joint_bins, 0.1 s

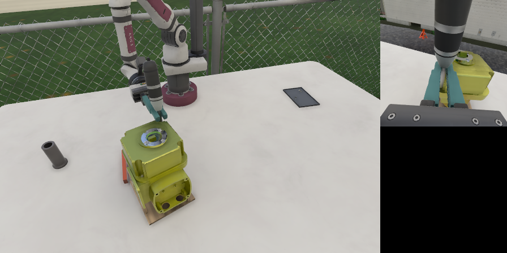R joints 47 35 142 87 96 -29, 395 -115 205, 95 27 -15, 28 -96 4, 10. Camera 866 -125 561, -74 15 -65, 22 97 -4

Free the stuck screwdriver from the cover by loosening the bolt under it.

128 128 128 128 128 128 25
